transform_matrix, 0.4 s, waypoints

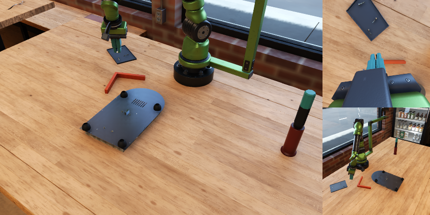R 149 -287 108, -19 -13 -97, -55 84 0, 6. Camera 968 527 720, -63 -45 -63, -58 81 0
matrix: -0.815 -0.547 -0.192 0.149 -0.531 0.837 -0.131 -0.287 0.232 -0.004 -0.973 0.108; gripper: 0.006

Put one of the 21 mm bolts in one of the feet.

matrix: -0.658 -0.742 0.130 0.222 -0.726 0.671 0.151 -0.222 -0.199 0.005 -0.980 0.112; gripper: 0.000
